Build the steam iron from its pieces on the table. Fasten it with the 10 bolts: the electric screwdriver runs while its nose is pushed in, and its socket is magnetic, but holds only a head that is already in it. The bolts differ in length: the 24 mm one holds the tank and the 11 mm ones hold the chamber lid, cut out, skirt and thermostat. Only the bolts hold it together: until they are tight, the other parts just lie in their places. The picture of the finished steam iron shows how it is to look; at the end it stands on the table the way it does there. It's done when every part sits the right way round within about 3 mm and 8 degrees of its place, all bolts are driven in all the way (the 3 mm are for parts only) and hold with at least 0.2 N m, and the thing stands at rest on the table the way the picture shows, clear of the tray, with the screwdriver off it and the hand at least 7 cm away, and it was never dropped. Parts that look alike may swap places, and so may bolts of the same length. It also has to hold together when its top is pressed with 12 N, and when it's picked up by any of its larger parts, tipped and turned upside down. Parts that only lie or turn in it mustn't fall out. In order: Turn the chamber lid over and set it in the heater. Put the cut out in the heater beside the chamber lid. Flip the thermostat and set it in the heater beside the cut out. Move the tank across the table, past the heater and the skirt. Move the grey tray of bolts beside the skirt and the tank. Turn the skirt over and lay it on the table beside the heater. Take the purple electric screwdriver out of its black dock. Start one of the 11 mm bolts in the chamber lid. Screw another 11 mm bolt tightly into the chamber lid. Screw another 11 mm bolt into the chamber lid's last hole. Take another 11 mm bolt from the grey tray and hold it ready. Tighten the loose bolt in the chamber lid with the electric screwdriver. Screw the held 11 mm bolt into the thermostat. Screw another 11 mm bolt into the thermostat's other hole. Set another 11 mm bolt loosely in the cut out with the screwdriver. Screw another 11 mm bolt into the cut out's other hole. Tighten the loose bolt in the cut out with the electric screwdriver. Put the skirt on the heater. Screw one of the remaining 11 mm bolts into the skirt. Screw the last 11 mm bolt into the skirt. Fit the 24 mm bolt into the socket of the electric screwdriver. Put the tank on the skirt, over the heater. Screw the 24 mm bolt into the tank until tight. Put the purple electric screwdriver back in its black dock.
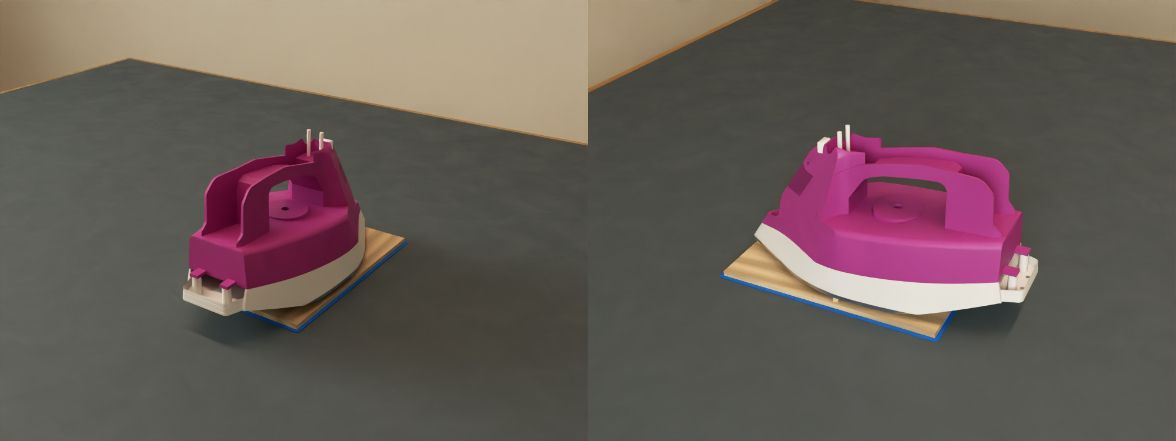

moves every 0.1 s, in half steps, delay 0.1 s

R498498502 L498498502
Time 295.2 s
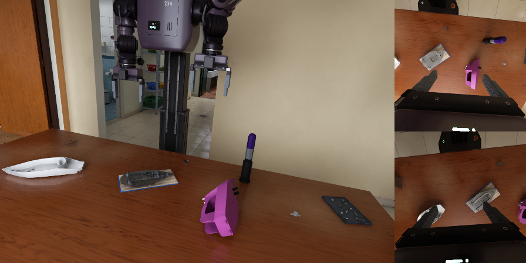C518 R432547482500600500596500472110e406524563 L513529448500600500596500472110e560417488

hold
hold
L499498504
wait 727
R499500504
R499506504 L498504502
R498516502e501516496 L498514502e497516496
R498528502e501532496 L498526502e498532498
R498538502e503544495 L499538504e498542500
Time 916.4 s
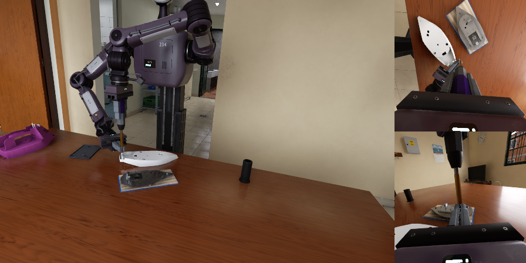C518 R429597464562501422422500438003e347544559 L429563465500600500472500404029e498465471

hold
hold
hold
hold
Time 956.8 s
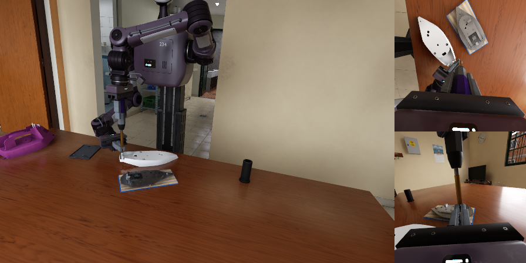C518 R430597464562501422422500438003e409566583 L429562465500600500472500404029e499465470

hold
R502500502
hold
R499500504
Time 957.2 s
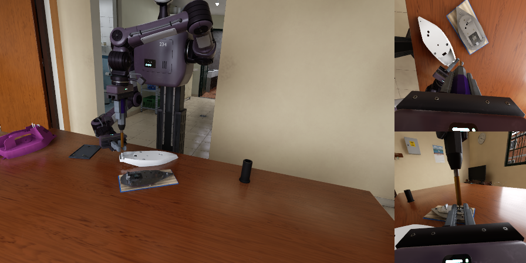C518 R430596464562501422422500438015e409566583 L430563465500600500472500404029e499465470

R490504515 L500492502
R481506527 L500488502
R480506529 L500488502
R481504527500498500500 L502490500
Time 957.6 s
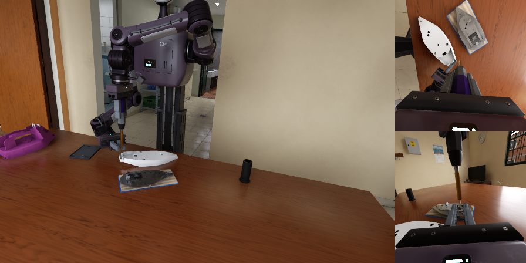C518 R427598468562501422422500438015e408566585 L429561465500600500472500404029e499465471

R489504524503478506500 L511498488
R493506525506454511500 L519508473e508500499
R490506530511432519500 L524520456
R483506539513418522497e330476388 L529522448
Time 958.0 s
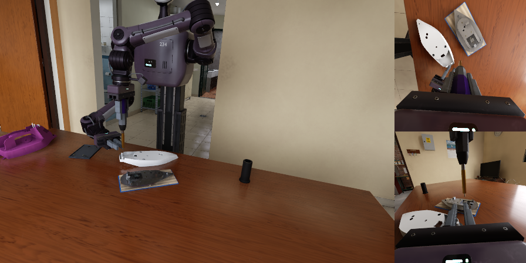C518 R425599473579507439438498421015e397567583 L432562461500600500472500404029e500465470

R479504537509428521509e340454390 L528520456
R480506531504446518500e377442408 L524514467
R488504528502454516500e405436412 L521510475
R488502528502456516500e423428405 L523510475
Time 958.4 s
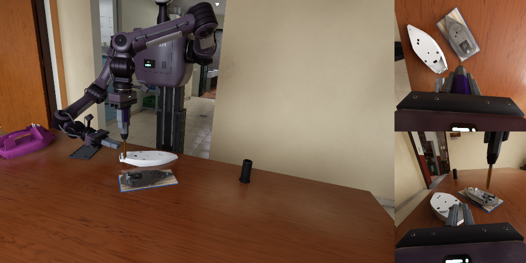C518 R421600480596522483483497401012e366559562 L437567451500600500472500404029e504467469

R485502524502458514500 L519512473
R483504522500458514500 L515514478
R485504524498458514500 L512516486
R485504524496458515500 L509514491
